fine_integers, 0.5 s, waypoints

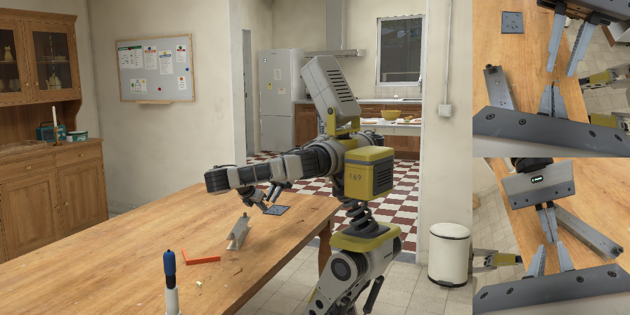R 366 50 932, 1 69 -72, 100 0 0, 23. L 371 90 902, 0 -69 -72, -100 0 0, 2. Base. Camera -894 1416 1481, 72 -67 -19, -69 -73 -4
36630,5027,93181,-17781,-17753,-7166,2292,37085,9032,90180,17763,-17695,7125,227,0,0,0

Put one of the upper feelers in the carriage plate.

36546,6199,91752,-18504,-16964,-6712,2292,37028,9036,90121,17730,-17751,7143,4,1,-1,0
